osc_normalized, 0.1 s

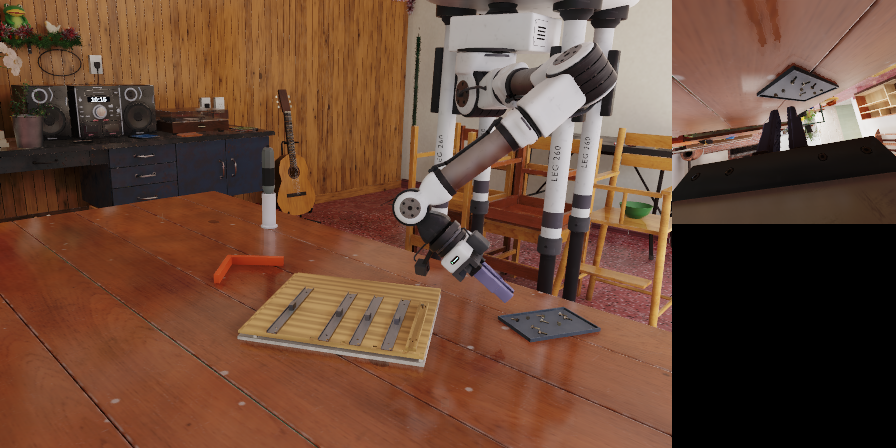R 591 228 64, -23 75 -62, -95 -30 0, 11. Base. Camera 1497 557 439, -76 -60 -27, -62 78 2

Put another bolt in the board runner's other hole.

[-0.003, 0.001, -0.043, 0.026, -0.003, -0.001, 0.80, 0.000, 0.000, 0.000]
